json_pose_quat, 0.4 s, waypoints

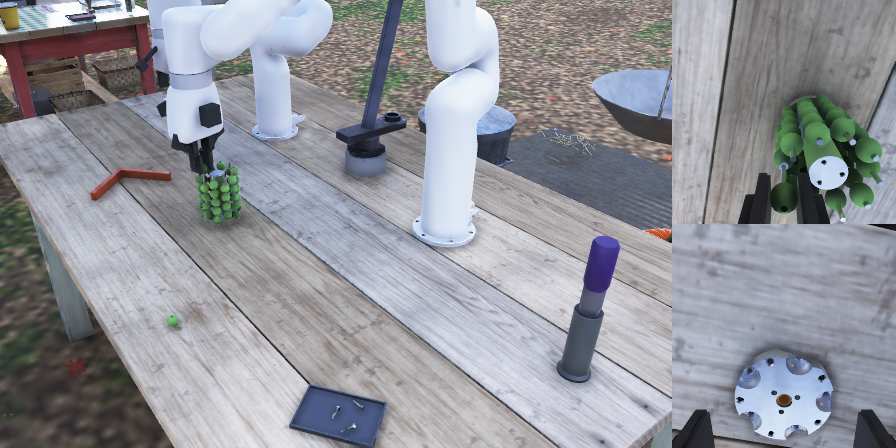R 189 -719 58, 0 0 -100, 20 -98 0, 85. L 429 20 147, 0 0 -100, -97 -24 0, 17. Camera 860 1068 644, -50 -70 -51, -81 59 0
{"right": {"position": [0.189, -0.719, 0.058], "rotation": [0.002, -0.995, -0.099, 0.000], "gripper": 0.085}, "left": {"position": [0.429, 0.020, 0.147], "rotation": [0.001, -0.788, 0.616, 0.001], "gripper": 0.017}}

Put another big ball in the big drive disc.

{"left": {"position": [0.428, 0.019, 0.146], "gripper": 0.009}}
